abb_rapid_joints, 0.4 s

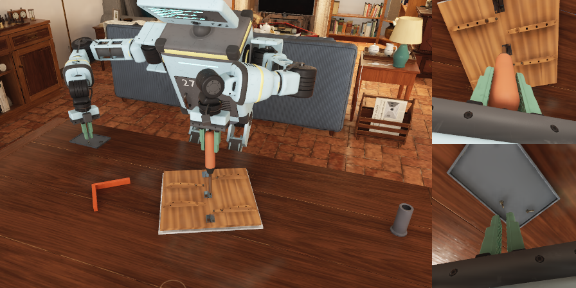R joints 91 85 -77 121 -99 75 159, 387 -417 45, 3 4 -100, -84 55 0, 9. L joints 127 36 -89 88 -84 96 53, 564 201 213, 0 0 -100, 1 -100 0, 32. Torso joints 375. Base. Camera 1484 552 784, -82 -29 -50, -34 94 1
T_ROB_R: MoveAbsJ [90.6,85.2,-77.3,120.9,-99.5,74.8,159.5], vmax, fine, tool0;
T_ROB_R: g_MoveTo 9.1;
T_ROB_L: MoveAbsJ [127.3,36.2,-89.1,88.3,-84.0,95.9,52.7], vmax, fine, tool0;
T_ROB_L: g_MoveTo 31.7;
Set_torso [375.5];
Set_base [0.0,0.0,0.0];

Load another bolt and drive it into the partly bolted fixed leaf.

T_ROB_R: g_MoveTo 9.6;
T_ROB_L: MoveAbsJ [126.6,36.4,-89.3,88.7,-84.5,95.2,53.0], vmax, fine, tool0;
T_ROB_L: g_MoveTo 0.4;
Set_base [0.0,0.1,0.0];
